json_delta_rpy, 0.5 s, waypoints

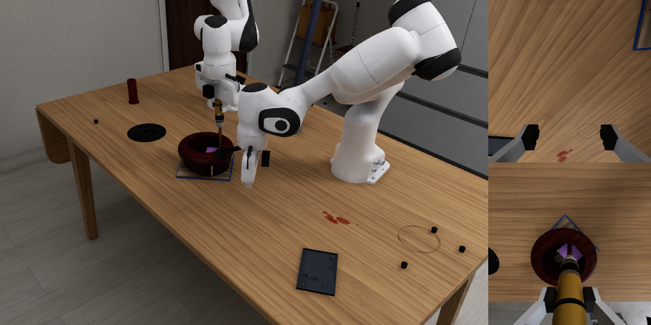R 384 20 224, -4 0 -100, 0 100 0, 30. L 467 276 114, 0 0 -100, -76 -66 0, 71. Camera 1236 1090 859, -57 -63 -53, -75 66 3

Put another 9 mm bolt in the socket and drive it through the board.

{"right": {"position": {"x": 0.4, "y": -18.8, "z": -0.3}, "rotation": {"roll": 5.8, "pitch": 0.2, "yaw": 0.1}, "grip": 0.00}, "left": {"rotation": {"roll": -0.1, "pitch": 0.0, "yaw": 0.0}}}
